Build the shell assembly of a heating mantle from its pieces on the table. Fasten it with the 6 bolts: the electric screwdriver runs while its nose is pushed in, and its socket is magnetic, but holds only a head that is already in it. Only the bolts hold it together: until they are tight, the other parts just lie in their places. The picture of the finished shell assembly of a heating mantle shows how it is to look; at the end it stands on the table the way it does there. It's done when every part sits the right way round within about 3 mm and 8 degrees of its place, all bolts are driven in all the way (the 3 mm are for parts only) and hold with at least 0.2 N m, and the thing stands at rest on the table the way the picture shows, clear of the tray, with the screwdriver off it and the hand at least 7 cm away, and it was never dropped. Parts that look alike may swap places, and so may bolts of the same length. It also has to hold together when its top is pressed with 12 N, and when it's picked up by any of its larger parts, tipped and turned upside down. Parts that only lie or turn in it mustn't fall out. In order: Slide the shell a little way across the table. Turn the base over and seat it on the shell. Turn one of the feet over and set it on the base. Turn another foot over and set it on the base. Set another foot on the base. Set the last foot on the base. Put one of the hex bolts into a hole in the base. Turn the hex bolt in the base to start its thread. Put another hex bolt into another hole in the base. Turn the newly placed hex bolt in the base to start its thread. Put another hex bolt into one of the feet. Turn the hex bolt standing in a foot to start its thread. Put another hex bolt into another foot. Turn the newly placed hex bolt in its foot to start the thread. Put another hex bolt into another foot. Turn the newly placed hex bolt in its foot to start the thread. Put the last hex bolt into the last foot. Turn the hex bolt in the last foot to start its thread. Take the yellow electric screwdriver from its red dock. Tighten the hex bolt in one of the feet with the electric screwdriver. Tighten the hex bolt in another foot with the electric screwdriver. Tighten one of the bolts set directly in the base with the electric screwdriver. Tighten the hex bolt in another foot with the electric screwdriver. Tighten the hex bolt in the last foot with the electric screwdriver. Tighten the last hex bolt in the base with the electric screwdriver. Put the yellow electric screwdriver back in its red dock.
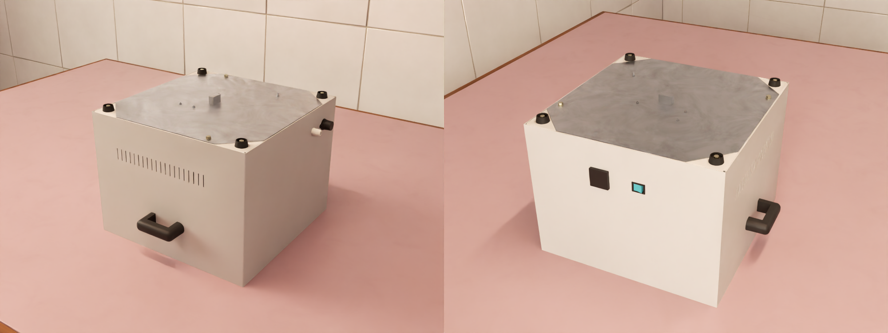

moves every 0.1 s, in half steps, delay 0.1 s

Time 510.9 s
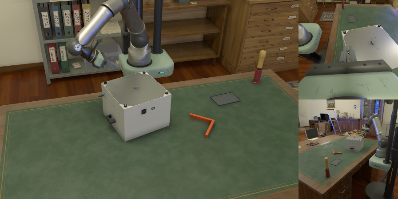C534 R463699614584551517526490404006e469631668

R410518470503544469500e396540509
R412522469501542470500e393542519
R419522468498538473500e400544526
R431518474496532477500e415540529
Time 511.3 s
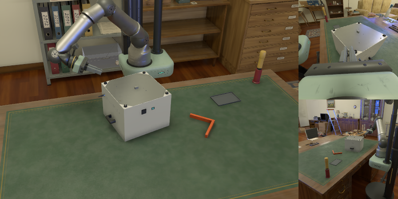C534 R443703607595530489492490401006e447640669

R451512481496524483500
R474506488497514490500e471516511
R492502494
R497500500
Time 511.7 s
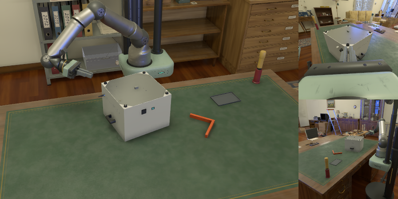C534 R433705604595519474476489404006e433647674

hold
hold
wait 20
R512500498
R526500494
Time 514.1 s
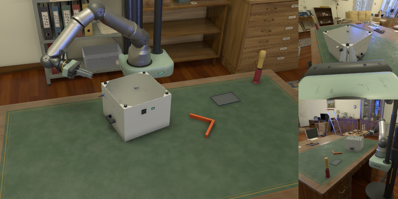C534 R433705604595519474476489404006e434647674

R542500491
R551502489500500497500
R555502488
R555502488
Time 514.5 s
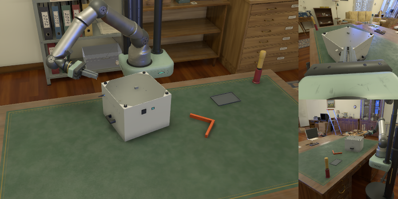C534 R442705602595518474476490404006e437644673

R540506492
R525514495
R510512497
R503504500
